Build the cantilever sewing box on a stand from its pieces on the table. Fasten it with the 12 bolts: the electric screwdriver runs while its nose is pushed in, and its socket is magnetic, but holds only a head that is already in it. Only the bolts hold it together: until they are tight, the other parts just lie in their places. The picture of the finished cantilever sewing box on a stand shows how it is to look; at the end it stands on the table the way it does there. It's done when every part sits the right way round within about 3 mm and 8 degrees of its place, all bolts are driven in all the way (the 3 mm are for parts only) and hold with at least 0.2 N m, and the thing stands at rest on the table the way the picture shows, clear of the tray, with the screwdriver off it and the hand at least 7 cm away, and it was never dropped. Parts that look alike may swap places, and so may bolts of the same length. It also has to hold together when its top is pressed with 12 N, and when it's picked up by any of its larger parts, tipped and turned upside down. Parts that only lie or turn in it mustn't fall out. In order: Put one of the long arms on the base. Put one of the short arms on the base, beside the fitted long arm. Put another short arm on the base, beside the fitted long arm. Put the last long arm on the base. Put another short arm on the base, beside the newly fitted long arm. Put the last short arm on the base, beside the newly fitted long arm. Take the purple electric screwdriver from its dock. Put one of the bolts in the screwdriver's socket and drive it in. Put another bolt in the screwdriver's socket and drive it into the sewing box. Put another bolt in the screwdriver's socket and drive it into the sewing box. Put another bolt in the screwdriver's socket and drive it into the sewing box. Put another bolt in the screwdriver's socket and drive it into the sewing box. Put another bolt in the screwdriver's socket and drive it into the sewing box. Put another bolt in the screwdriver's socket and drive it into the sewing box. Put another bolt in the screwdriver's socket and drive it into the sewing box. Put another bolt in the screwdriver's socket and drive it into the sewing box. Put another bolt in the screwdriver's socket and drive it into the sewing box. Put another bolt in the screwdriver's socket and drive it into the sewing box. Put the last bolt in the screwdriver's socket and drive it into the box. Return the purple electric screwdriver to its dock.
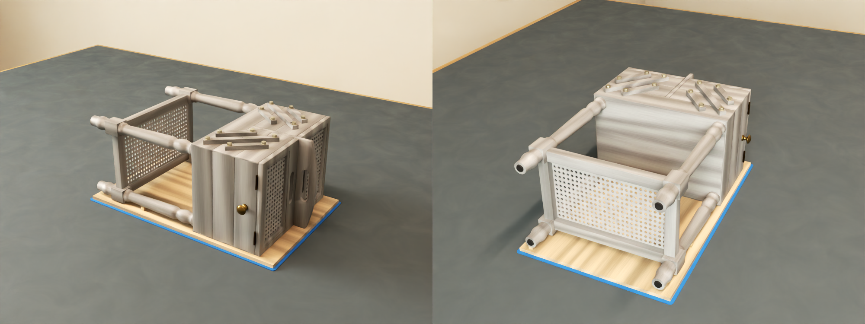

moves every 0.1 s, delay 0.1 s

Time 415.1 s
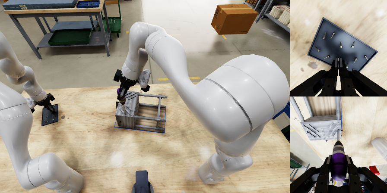C551 R472630359463593507480500402033e530540282 L349701383499600500422499563002e381559347

hold
hold
R500505499
hold
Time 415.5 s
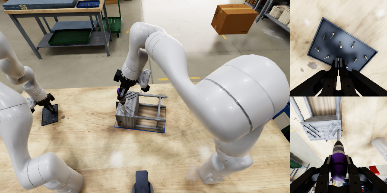C551 R472630359463593507480500402033e530540282 L349701383500600500422499563002e381559347

hold
hold
hold
hold
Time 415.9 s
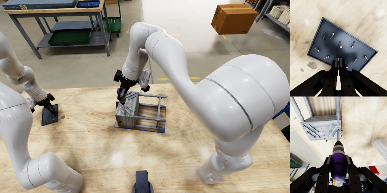C551 R472630359463593507481500402033e530540282 L349701383500600500422499563002e381559347

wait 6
R500502499 L500499500
R500498499 L500495500
R500491500 L502488501500503499500
R500486500 L506483501501507498500
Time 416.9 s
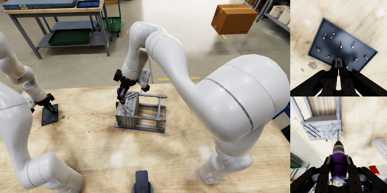C551 R472629359463593507480500402033e530540282 L349701383500600500422500562002e381559347

R500481501 L512482501501514497500
R501485500 L518484499502521496500
R501492500 L524487500503527494500
R500496500 L527488500504529494500
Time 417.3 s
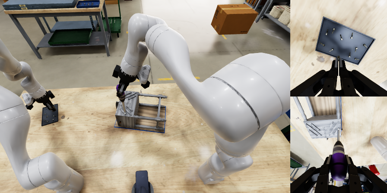C551 R472624359464593507480500402033e532539282 L354693383504600502436501577002e381554341

L527489500505530494500
L526488500506530494500
L526488500507529493500
L527488500508529494500e485495480
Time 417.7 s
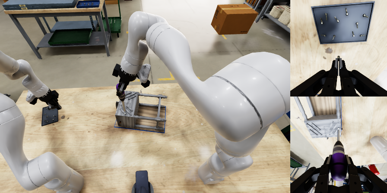C551 R472623359464593507481500402033e532539282 L365689383514599505475499597002e377550334

L526489500508529495500
L526489500509529495500
L526489500509529495500
L526490500510529495500
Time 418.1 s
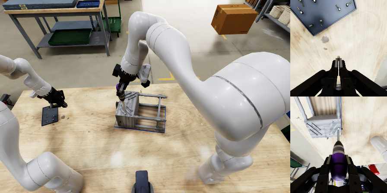C551 R472623359464593507481500402033e532539282 L376683383524597508518487598002e372548326

L526490501511529495500
L526491500512528495500
L527491501512528495500
L527490502513528496500e481505488
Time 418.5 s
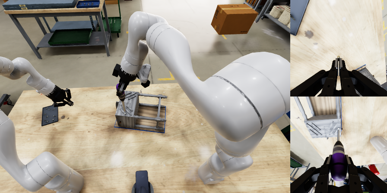C551 R472623359464593507481500402033e532539282 L387679383534593511555471578002e367548321

L527490502514528496500
L527490501516528496500
L528490501517529496500
L529489501518529497500
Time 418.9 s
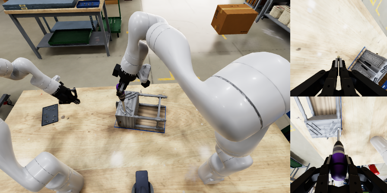C551 R472623359464593507481500402033e532539282 L399675383544589513579455542002e360550316

L529489501519529497500
L531489501520529497500
L533489500522530497500
L535488499523530497500
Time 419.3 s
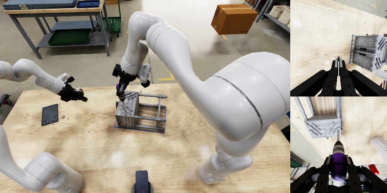C551 R472623359464593507481500402033e532539282 L411670384553583516584447491002e352554312

L534487500525529497500
L533486500526529498500
L532486500527528498500
L531486501527527498500
